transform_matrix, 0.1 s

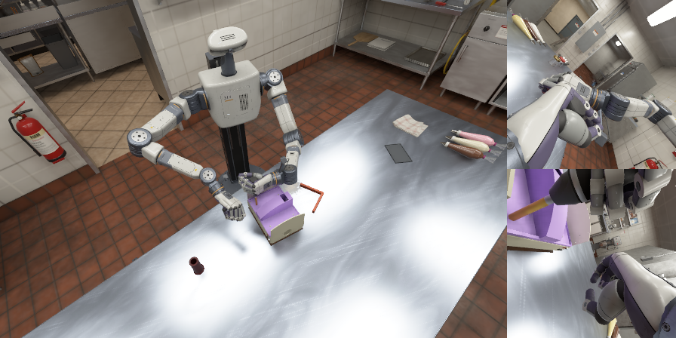R 663 -220 149, 56 -20 -80, 65 71 27, 4, tips 17 33 107, 18 60 108, 6 43 74, -10 40 66, -22 39 59. L 533 -139 251, -66 -75 1, -75 66 -6, 0, tips 18 -29 123, 21 -41 122, 5 -41 122, -10 -39 73, -22 -38 72. Base. Camera 1198 -280 1075, -63 20 -75, 37 93 -7
right matrix: -0.514 0.648 0.562 0.663 0.673 0.711 -0.205 -0.220 -0.532 0.273 -0.801 0.149; gripper: 0.004; thumb: 0.017 0.033 0.107; index: 0.018 0.060 0.108; middle: 0.006 0.043 0.074; ring: -0.010 0.040 0.066; little: -0.022 0.039 0.059
left matrix: -0.037 -0.747 -0.664 0.533 0.042 0.663 -0.748 -0.139 0.998 -0.055 0.007 0.251; gripper: 0.000; thumb: 0.018 -0.029 0.123; index: 0.021 -0.041 0.122; middle: 0.005 -0.041 0.122; ring: -0.010 -0.039 0.073; little: -0.022 -0.038 0.072
base: 0.000 0.000 0.000

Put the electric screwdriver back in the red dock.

right matrix: -0.514 0.648 0.562 0.664 0.673 0.711 -0.204 -0.220 -0.532 0.273 -0.802 0.148; gripper: 0.003; little: -0.021 0.039 0.059
left matrix: -0.022 -0.749 -0.662 0.535 0.050 0.661 -0.749 -0.138 0.999 -0.049 0.023 0.256; thumb: 0.019 -0.032 0.123; index: 0.020 -0.038 0.120; middle: 0.005 -0.040 0.122; ring: -0.010 -0.040 0.066; little: -0.022 -0.039 0.060
